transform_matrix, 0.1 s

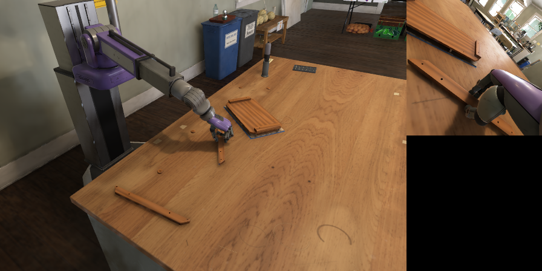R 772 -32 21, -1 -1 -100, 84 54 -1, 22, tips 15 27 122, 23 64 123, 7 64 123, -8 30 71, -16 30 61. Base. Camera 1244 -839 698, -47 67 -58, 83 56 -2
matrix: -0.539 0.842 -0.013 0.772 0.842 0.539 -0.006 -0.032 0.002 -0.014 -1.000 0.021; gripper: 0.022; thumb: 0.015 0.027 0.122; index: 0.023 0.064 0.123; middle: 0.007 0.064 0.123; ring: -0.008 0.030 0.071; little: -0.016 0.030 0.061
base: 0.000 0.000 0.000

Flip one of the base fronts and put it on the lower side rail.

matrix: -0.561 0.827 -0.014 0.777 0.828 0.561 -0.006 -0.011 0.003 -0.015 -1.000 0.049; gripper: 0.007; thumb: 0.016 0.034 0.119; index: 0.023 0.060 0.122; middle: 0.006 0.060 0.121; ring: -0.008 0.029 0.067; little: -0.016 0.030 0.060
